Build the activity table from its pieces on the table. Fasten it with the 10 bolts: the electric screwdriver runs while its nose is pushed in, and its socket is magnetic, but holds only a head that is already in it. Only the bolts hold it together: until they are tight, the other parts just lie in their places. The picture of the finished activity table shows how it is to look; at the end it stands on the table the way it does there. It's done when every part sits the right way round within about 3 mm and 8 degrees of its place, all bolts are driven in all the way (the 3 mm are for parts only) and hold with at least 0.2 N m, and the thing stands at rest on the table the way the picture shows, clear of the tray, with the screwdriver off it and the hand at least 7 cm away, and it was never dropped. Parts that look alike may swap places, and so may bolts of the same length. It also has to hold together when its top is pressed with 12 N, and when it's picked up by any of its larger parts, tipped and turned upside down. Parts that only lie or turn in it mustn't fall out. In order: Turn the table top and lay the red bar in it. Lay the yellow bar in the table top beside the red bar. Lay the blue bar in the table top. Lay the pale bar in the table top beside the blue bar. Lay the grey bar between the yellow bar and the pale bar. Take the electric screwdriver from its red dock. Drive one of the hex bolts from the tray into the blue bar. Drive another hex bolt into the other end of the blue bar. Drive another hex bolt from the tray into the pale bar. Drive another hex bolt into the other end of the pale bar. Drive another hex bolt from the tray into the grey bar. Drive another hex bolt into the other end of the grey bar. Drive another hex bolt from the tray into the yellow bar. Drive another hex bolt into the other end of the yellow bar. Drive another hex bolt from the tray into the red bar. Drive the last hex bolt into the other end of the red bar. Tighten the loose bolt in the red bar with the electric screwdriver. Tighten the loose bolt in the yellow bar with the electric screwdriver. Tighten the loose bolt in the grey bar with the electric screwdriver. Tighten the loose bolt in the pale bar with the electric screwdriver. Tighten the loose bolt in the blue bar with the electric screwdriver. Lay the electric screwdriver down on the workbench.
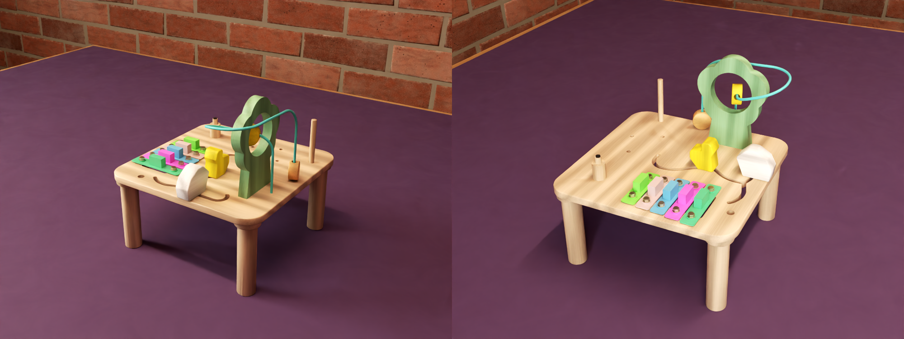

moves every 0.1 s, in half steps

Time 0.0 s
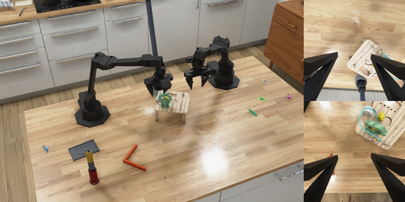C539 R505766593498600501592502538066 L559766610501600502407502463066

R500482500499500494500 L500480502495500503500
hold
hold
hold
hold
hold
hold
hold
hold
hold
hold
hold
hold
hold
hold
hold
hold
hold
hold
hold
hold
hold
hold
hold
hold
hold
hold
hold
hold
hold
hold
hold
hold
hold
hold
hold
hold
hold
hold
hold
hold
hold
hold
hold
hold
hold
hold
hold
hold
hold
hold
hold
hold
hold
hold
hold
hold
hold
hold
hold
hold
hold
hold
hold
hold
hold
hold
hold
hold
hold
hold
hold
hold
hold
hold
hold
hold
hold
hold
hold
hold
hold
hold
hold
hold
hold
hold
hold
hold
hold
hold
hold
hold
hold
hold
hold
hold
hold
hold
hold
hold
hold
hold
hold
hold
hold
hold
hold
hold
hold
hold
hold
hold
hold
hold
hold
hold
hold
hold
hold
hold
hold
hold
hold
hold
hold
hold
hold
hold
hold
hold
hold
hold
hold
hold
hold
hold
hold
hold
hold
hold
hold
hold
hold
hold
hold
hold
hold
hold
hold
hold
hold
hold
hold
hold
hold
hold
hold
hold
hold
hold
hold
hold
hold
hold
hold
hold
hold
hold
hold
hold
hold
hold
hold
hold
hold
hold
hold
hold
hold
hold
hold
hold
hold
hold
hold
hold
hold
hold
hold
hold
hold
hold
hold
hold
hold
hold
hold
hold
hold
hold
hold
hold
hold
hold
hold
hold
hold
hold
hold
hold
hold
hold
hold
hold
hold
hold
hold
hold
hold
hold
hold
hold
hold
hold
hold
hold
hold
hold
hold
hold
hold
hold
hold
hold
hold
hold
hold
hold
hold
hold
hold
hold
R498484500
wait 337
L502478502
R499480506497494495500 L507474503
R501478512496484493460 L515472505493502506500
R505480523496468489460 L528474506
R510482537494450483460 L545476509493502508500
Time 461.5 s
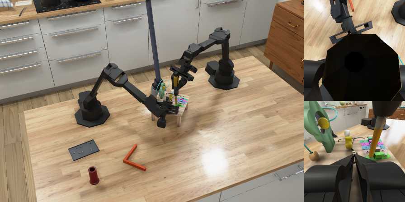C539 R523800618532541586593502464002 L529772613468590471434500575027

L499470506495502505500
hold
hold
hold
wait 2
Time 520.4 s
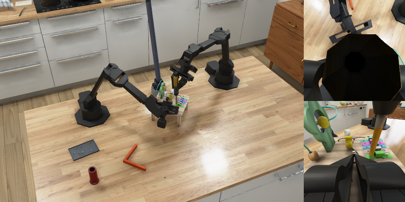C539 R523801618531541586593503465002 L529772613469591473435500576027

hold
hold
hold
hold
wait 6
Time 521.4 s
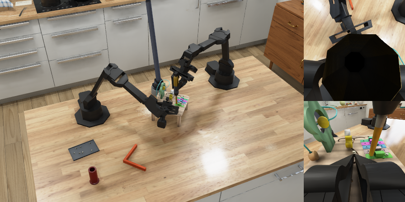C539 R523801618531541586593503465002 L529772613469591473435500576027

hold
hold
hold
hold
hold
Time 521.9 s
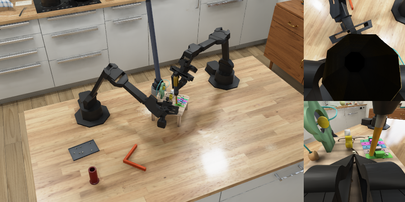C539 R523801618531541586593503465002 L529772613469591473435500576027

hold
hold
hold
hold
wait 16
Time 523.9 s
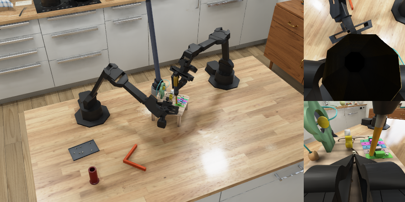C539 R523801618531541586593503465002 L529772613469591473435500576027

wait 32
R505474497
R506464491496502493500
R508458488496502491500
R509454486
R509452486
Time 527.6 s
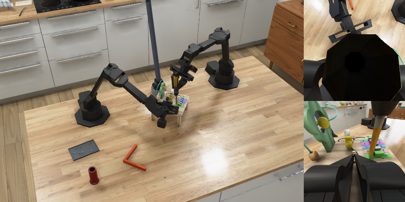C539 R523800618531541586593503464002 L529772613469591473435500576027

hold
hold
hold
hold
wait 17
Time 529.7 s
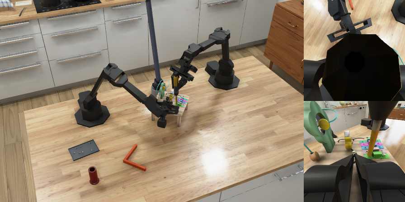C539 R523800617532541586593502464002 L529772613469591473435500576027

hold
hold
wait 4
R505464497 L500460502
R504470501 L501464504
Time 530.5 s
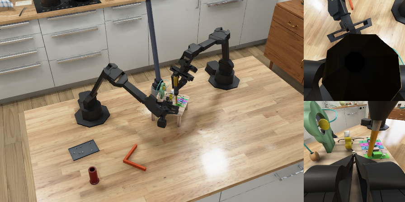C539 R523799617532541586593502464002 L530772613469591473435500576027

R503478505 L503468505
R504492507 L504474507
R502500508 L504480511
R503498505 L507488513
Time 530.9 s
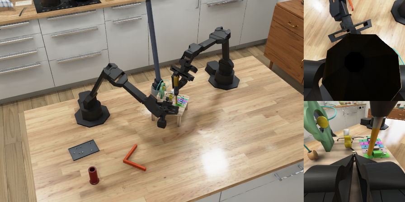C539 R523801617533541585593501464002 L530772614467590471435501576027

R503498504 L507496513
R500502498 L507502513
R499506496 L507506513
R499506496 L507510513
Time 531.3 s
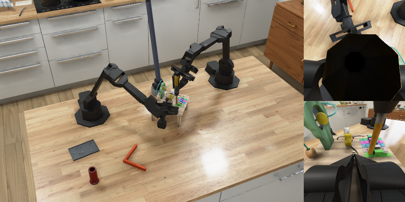C539 R523802617533541585593499464002 L530773614466589469434501576027

R499510496 L507512513
L504512511
hold
R497510495498500500500
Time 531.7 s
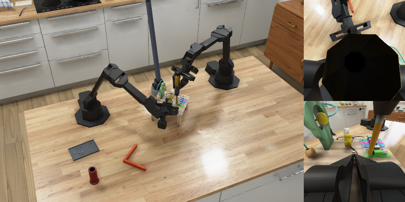C539 R523802617534540585593498464002 L531773615465588468434501575027

L504512509
hold
hold
hold
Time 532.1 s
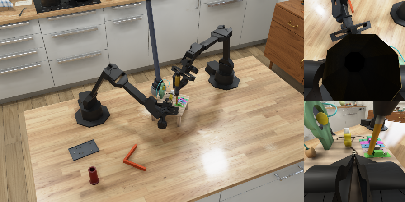C539 R523802617534540585593498464002 L531773615465588468434501575027

hold
hold
L502512510
hold
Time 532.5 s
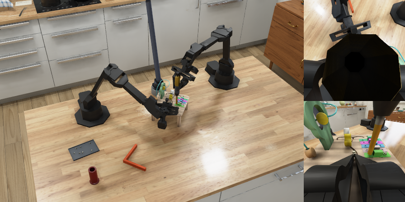C539 R523802617534540585593498464002 L531774615465588468434501575027

hold
L502512510
hold
L502512510
